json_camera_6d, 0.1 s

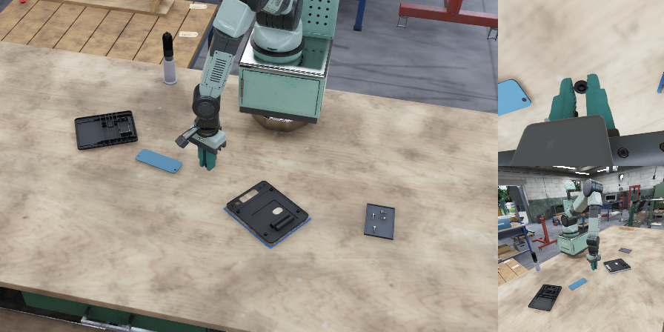R -117 -8 1712, -4 72 69, 81 43 -40, 15. Camera 1249, 3 -72 -69
{"arm": {"position": [-0.117, -0.008, 1.712], "rotation": [0.584, -0.546, 0.601, 0.811, 0.426, -0.401], "gripper": 0.015}}

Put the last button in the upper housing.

{"arm": {"position": [-0.084, 0.019, 1.685], "rotation": [0.646, -0.511, 0.567, 0.762, 0.468, -0.447], "gripper": 0.012}}
